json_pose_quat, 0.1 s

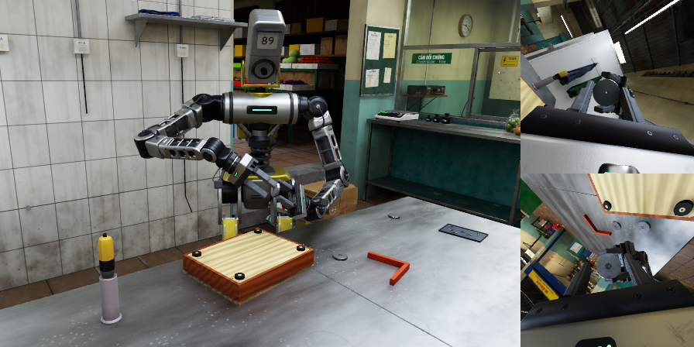R 484 -22 224, 18 81 -56, -68 -31 -67, 60. L 477 16 216, 51 -67 54, -71 3 71, 47. Base. Camera 1701 -193 587, -96 12 -25, 11 99 2
{"right": {"position": [0.484, -0.022, 0.224], "rotation": [0.460, -0.804, 0.365, 0.097], "gripper": 0.060}, "left": {"position": [0.477, 0.016, 0.216], "rotation": [0.718, 0.480, 0.018, 0.504], "gripper": 0.047}, "base": [0.000, 0.000, 0.000]}

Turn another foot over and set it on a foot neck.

{"right": {"position": [0.481, -0.012, 0.222]}, "left": {"position": [0.476, 0.016, 0.216], "gripper": 0.037}}
